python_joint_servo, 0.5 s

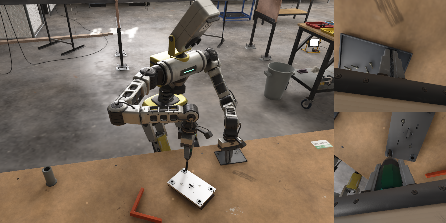R joints 82 64 -79 112 88 -94 16, 409 -279 162, 2 1 -100, 53 -85 0, 35. L joints 44 -3 -51 76 27 -97 26, 477 -44 18, 17 -8 -98, -43 -90 0, 4. Torso joints 369. Base. Camera 944 -883 925, -62 55 -57, 65 76 2
right.servo_j([1.439, 1.114, -1.385, 1.958, 1.532, -1.639, 0.280])
right.gripper.move(0.035)
left.servo_j([0.765, -0.057, -0.885, 1.326, 0.477, -1.688, 0.457])
left.gripper.move(0.004)
torso.move(0.369)
base.move(0.000, 0.000, 0.000)

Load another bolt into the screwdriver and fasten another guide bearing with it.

right.servo_j([1.437, 1.113, -1.384, 1.955, 1.534, -1.639, 0.277])
right.gripper.move(0.025)
left.servo_j([0.816, -0.110, -0.868, 1.193, 0.526, -1.752, 0.424])
left.gripper.move(0.007)
